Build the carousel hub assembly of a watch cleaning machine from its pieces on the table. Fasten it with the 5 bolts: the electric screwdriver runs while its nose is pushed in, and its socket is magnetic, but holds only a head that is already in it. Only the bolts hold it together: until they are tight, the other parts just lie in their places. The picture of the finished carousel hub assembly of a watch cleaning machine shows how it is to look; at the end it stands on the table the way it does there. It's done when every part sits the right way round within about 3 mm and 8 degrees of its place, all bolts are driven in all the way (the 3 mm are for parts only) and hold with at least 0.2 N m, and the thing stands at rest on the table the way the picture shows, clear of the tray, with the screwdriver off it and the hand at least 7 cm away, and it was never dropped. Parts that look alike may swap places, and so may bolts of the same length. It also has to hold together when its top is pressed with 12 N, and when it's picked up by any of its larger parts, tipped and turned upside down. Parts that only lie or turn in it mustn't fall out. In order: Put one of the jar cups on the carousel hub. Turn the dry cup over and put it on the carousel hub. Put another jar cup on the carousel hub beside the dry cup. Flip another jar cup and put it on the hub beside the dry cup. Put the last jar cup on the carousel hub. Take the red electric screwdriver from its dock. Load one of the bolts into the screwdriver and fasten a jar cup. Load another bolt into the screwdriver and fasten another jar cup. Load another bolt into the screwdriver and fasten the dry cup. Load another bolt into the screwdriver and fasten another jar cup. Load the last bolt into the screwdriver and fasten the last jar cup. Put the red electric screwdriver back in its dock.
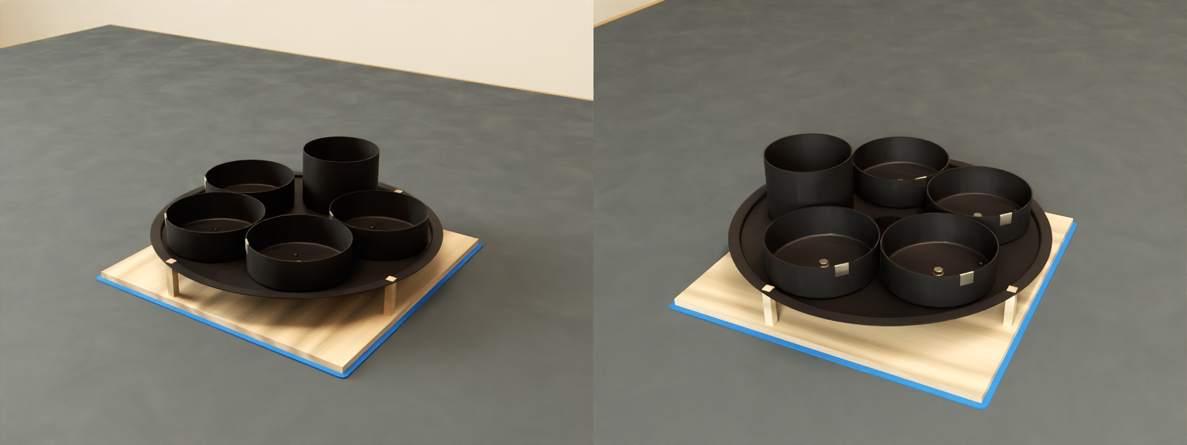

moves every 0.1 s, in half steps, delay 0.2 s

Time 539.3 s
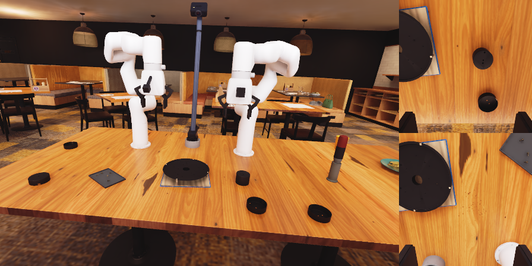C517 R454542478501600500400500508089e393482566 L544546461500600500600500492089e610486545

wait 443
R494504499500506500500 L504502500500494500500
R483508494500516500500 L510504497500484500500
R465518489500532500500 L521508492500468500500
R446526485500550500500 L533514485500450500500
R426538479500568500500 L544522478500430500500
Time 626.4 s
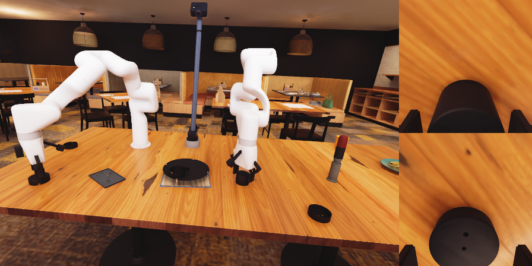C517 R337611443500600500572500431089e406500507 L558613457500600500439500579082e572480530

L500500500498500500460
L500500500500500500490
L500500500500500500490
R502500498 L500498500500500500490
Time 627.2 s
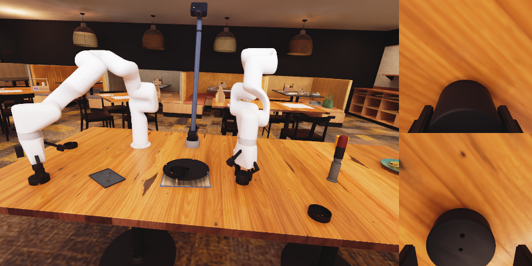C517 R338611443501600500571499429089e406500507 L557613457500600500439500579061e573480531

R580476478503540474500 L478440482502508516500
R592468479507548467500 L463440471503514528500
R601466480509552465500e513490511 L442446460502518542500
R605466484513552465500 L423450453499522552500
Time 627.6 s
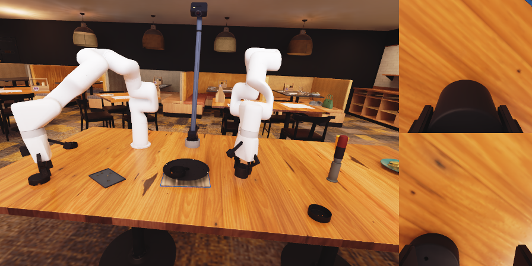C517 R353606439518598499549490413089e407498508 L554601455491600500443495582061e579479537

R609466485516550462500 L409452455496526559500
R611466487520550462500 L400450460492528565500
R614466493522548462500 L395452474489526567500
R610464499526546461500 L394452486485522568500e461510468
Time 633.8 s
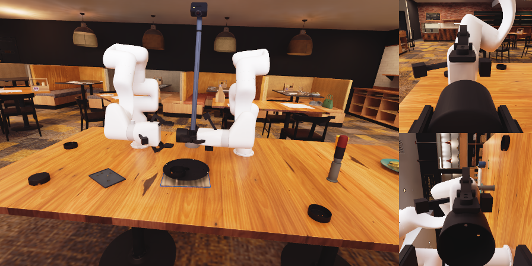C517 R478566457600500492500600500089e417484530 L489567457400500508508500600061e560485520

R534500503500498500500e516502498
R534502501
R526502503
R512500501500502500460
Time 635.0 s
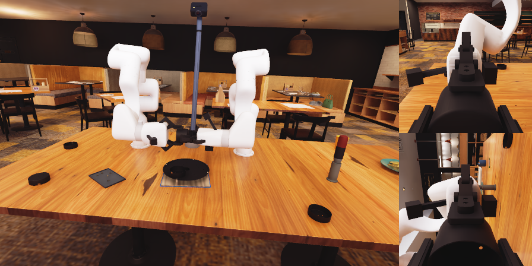C517 R486567458600500493500600500061e420485530 L489567457400500508508500600061e560485520

hold
hold
hold
hold
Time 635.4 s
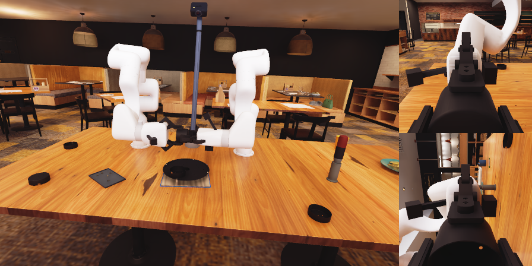C517 R486567458600500493500600500061e420485530 L489567457400500508508500600064e561485520

hold
R498500500 L502500500
R492498499 L510500499
R488498499498500502500 L524500496502500500500
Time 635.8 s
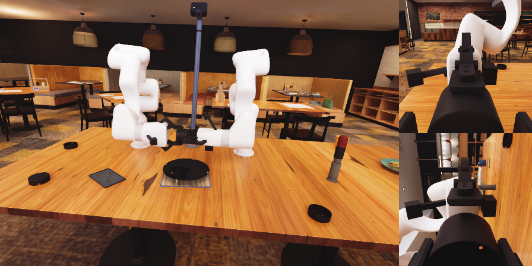C517 R486567458600500493500600500061e420485530 L489567457400500508508500600089e561485520

R490496499491500509500 L544500494504500498500
R500494504484498518500 L561502490510500495500
R515492505473498531500 L578502480521500488500
R531492507464494540500 L588502473536498478500
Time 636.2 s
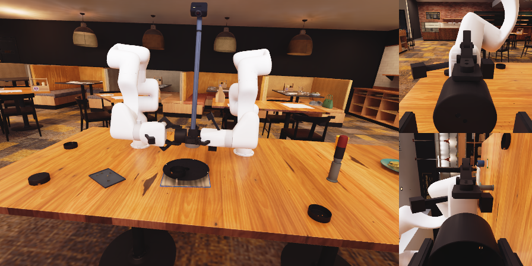C517 R484566458600502493497600497061e420484532 L494567457400501508508499600089e562485520

R547492509459488548500 L597502462551494469500
R554500515455484553500 L601506460563490462500
R553512525453480555500 L604508454566486457500
R544528534455476557500 L602512454568480455500e504500500
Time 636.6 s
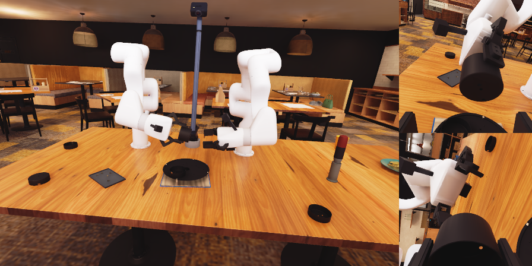C517 R489565459597523494476594476061e417480543 L510567452401511507504478597089e568483521

R528538539457472554500 L600518454568474455500
R516546543459466554500 L602520454566468455500
R502552542465462554500 L600526454562464456500
R496552543469458553500 L600528452558460456500
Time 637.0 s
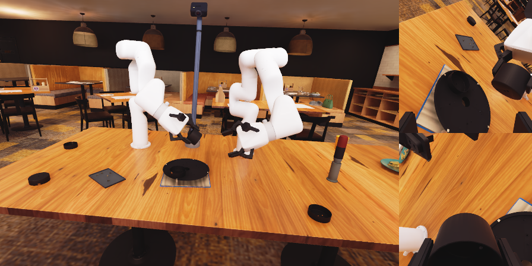C517 R499570466578562495449560438061e416479551 L535570441409541506474432568089e570483522

R486554542473456555500 L600530454556454456500
R480554538479454552500 L598530456552450457500e474522462
R477552536483450552500 L596532456550446457500
R473552535487448552500 L596536456546442457500
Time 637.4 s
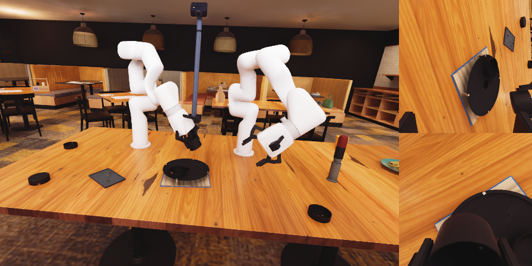C517 R498582475549587497457522413061e417479552 L557576431425566505436426520089e568486516

R477548530492454545500 L596538456540440458500
R477554528496460541500 L596542456536436458500e463544447
R484550520499472528500 L592544459530434459500
R491542511500482516500 L592546459526430459500
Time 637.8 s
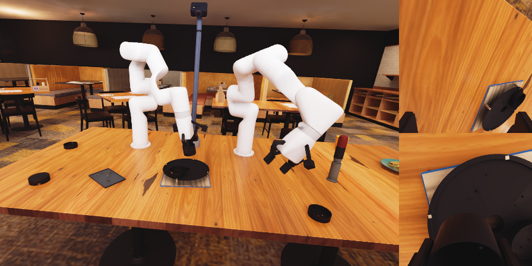C517 R494591481519598499484502401061e422480549 L576582423444583504420448472089e561492505

R497532508501492508500 L592548457520428458500
R501520506 L588548459514430460500
R500510502 L579554462508434463500e474566456
R500502500500500500500 L569556467503444470500
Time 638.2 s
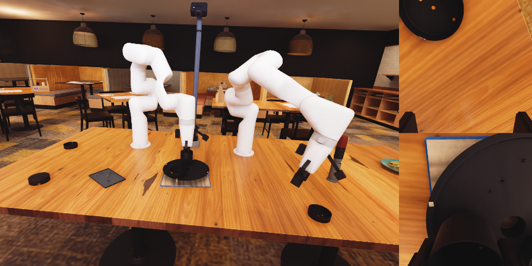C517 R491602486501600500503500400061e427481544 L599593413474597502441486421089e555503494

L548556473502456476500
L530548483498472484500
L511540491497488492500
L506528499
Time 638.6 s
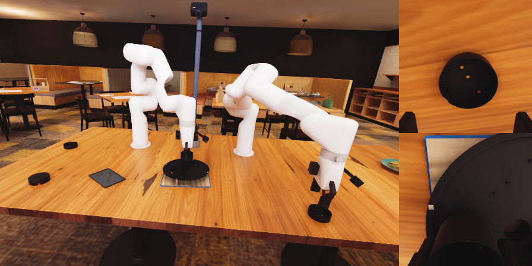C517 R491603486500600500503500400061e427482543 L614604406497600501478500402089e552516486

L500512500
L498506502500500500500
hold
hold
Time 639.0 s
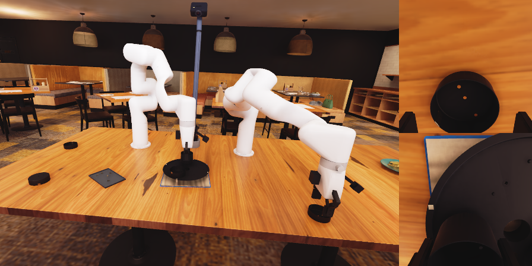C517 R491603486500600500503500400061e427482543 L616610404500600500484500401089e551520484

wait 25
R500500500
R500502500
R500506500
R500506500500498502500
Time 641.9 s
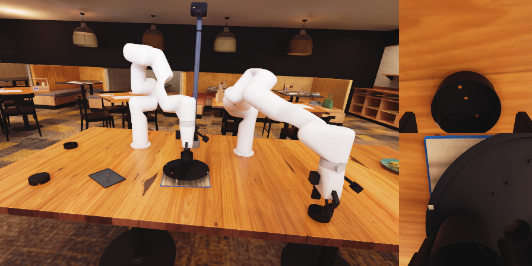C517 R491603486501600500503500400061e427482543 L616610405500600500484500401089e551520484

R500506500
R500504500
hold
R500502500
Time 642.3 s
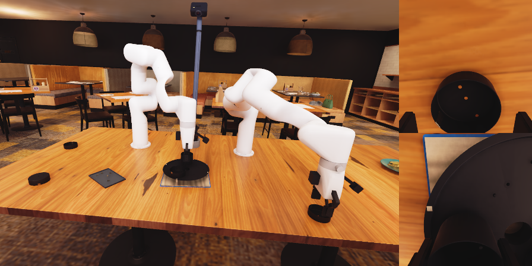C517 R491605486500600500504500400061e428482542 L616610405500600500484500401089e551520484

R500502500
hold
hold
R500500500
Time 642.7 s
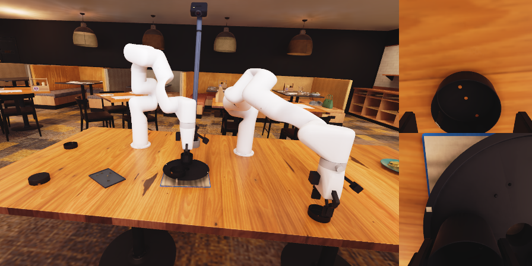C517 R491605486500600500504500400061e428482542 L616610405500600500484500401089e551520484

hold
R500502500
hold
R498502500
hold
hold
R500504500
R498506500
R498506502500500500500
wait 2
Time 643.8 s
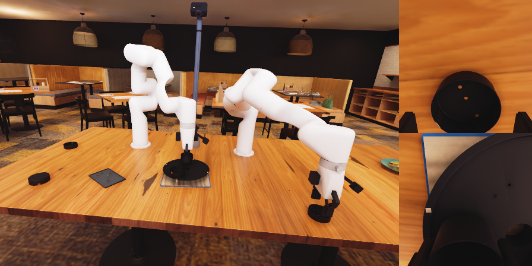C517 R491606486500600500504500400061e428482542 L616610405500600500484500401089e551520484

hold
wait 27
R498506500500500500515
hold
hold
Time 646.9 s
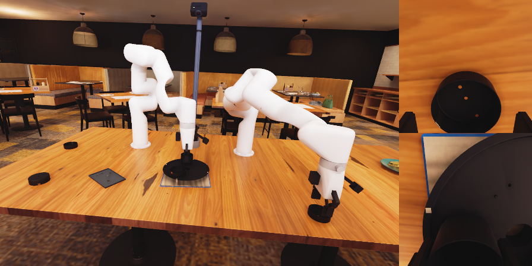C517 R491606486500600500504500400061e428482542 L616610405500600500484500401089e551520484

hold
R502496500
R500490500
R500478500
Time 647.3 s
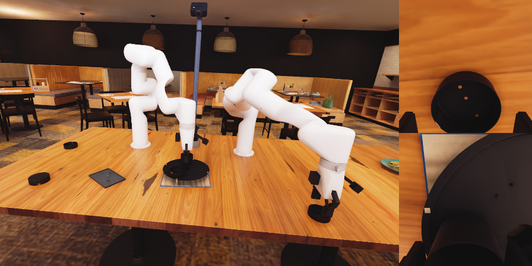C517 R491606486500600500504500400076e428482542 L616610405500600500484500401089e551520484

R500462498
R500452496500500500460
R495460490502500500460
R489480487502500502460
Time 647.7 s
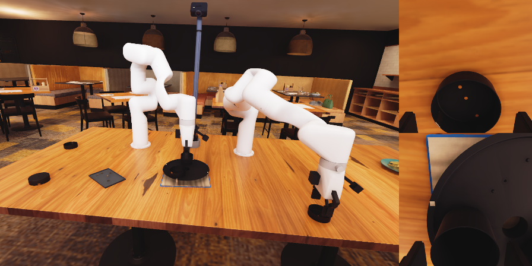C517 R491600486500600499504499400076e426481544 L616611405500600500484500401089e551520484

R486494481
R488498481500500500460
R486504483500500500460
R491506487500500500460
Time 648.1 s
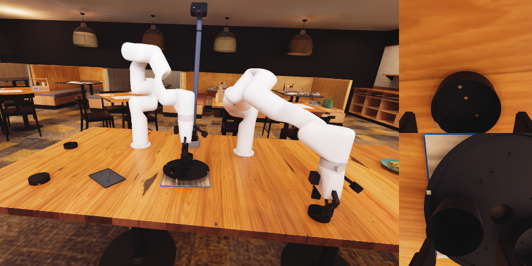C517 R489596482500600500504500400055e424481546 L616610405500600500484500401089e551520484

R495506492500500500460
R497504494500500500467
R498504498
hold
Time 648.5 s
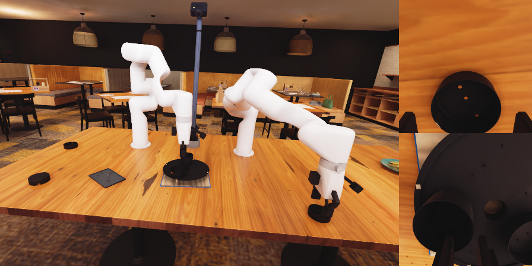C517 R487597480500600500504500400019e424481545 L616610405500600500484500401089e551520484

R498504500
R498504500
R498506502
R500506502
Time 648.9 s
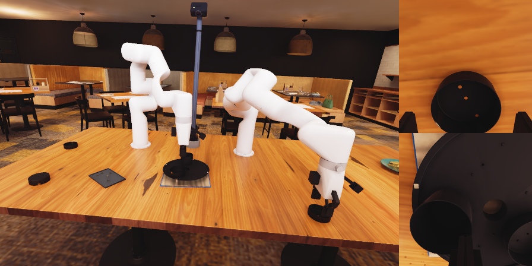C517 R487598480500600500504500400000e425481544 L616610405500600500484500401089e551520484

R499510506
R497514508
R497518510502500500500
R495520513
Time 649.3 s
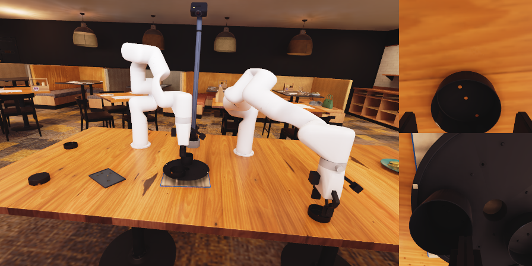C517 R487598480500600500504500400000e425481544 L616610405500600500484500401089e551520484

R495524515
R494528517
R494530519
R492532521
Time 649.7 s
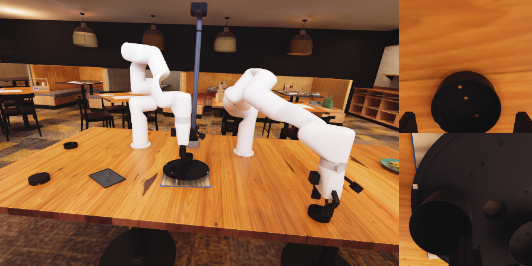C517 R487598480501600499503499400000e424481545 L616610405500600500484500401089e551520484

R492536521
R492538523
R490540523
hold
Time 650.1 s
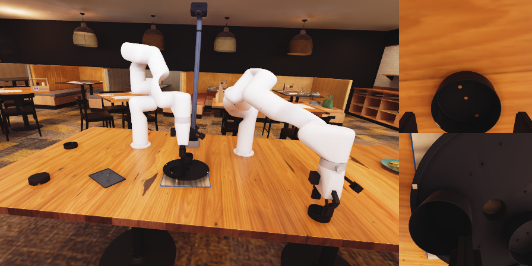C517 R486598480502600498503498400000e424481545 L616610405500600500484500401089e551520484

R488542523
R488544525
R488546525
hold
R486548525
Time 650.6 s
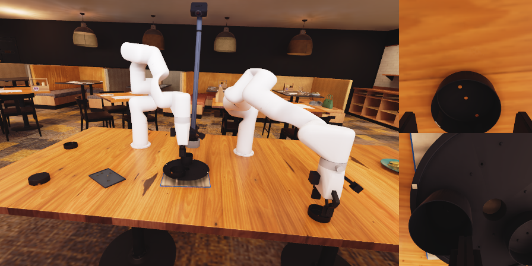C517 R486598480503600497503497400000e424481546 L616610405500600500484500401089e551520484

hold
hold
R488548525
R490546525
R490544525
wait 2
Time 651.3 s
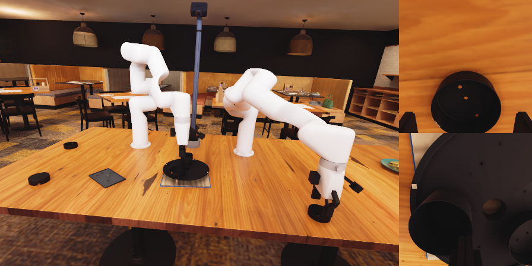C517 R486598480503600497503497400000e424481546 L616610405500600500484500401089e551520484

hold
hold
hold
hold
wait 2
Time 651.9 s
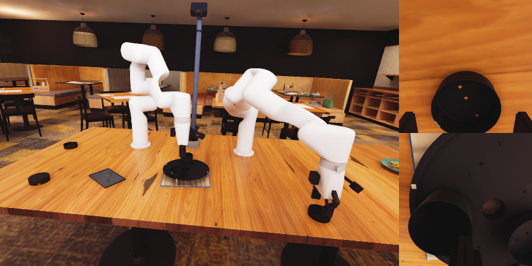C517 R486598480503600497503497400000e424481546 L616610405500600500484500401089e551520484

R500500500500500500500
hold
hold
hold
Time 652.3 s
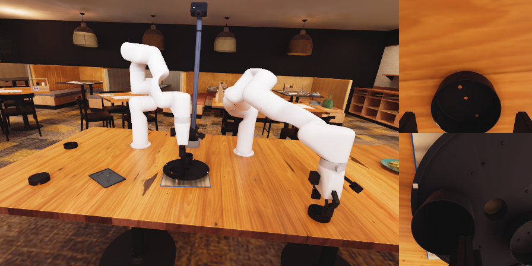C517 R486598480502600497503497400000e423481546 L616611405500600500484500401089e551520484

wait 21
R500502498
R500500500
hold
hold
hold
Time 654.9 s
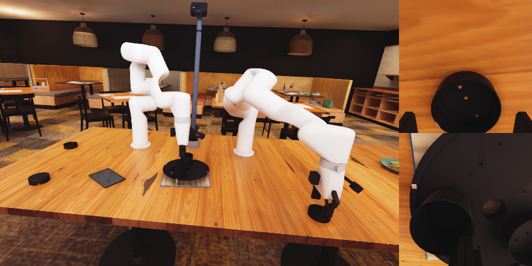C517 R486598480503600497503497400000e424481546 L616610405500600500484500401089e551520484

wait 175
R500500500500500500530 L500504500
R500498500 L502512498
R500492500 L502522500
R500486500 L502528500502502502500
R500488500 L500526500
R500494500 L500518500500500502500
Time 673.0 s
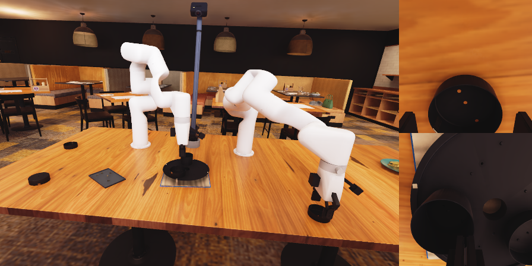C517 R486598480503600497503497400006e423481546 L616613405500600500484500401089e551521483

L500508500498500500460
L502502500500500500460
L498500500500500500460
hold
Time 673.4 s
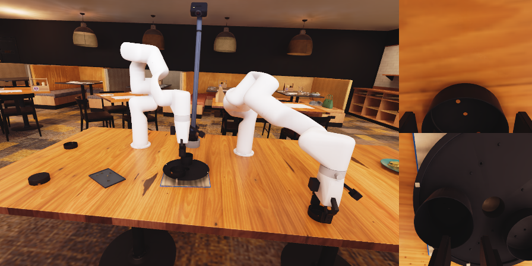C517 R486596480503600497503497400030e423480547 L617617405499600501483501401089e552523482

L500500500500500500460
L500500500500500500460
L500500500500500500490
L500500500500500500490
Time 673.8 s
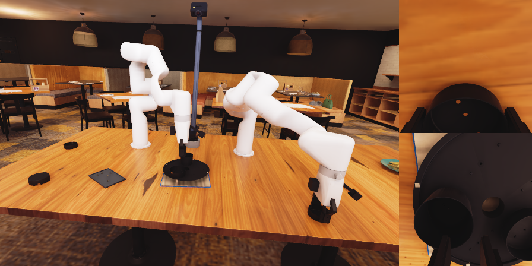C517 R486596480503600497503497400030e423480547 L616617405499600501483501401073e552523482

R498496498 L500496500500500500490
R496490498 L500488500
R487482489 L498470500500502500500
R474476478 L496454502500504500500
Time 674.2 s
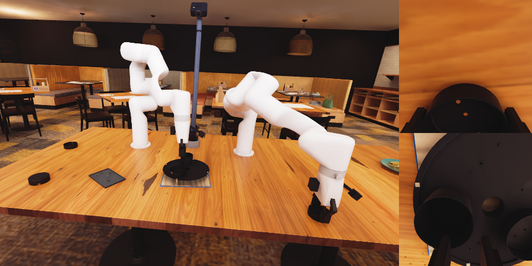C517 R486596480503600497503497400030e422480547 L616617405499600501483501401072e552522482

R452472465500498500500 L487442509500516500500
R433472456 L476440518500532500500e481462530
R414476448502498502540 L454442525500550500500
R411480449502498502540 L437450536500568500500
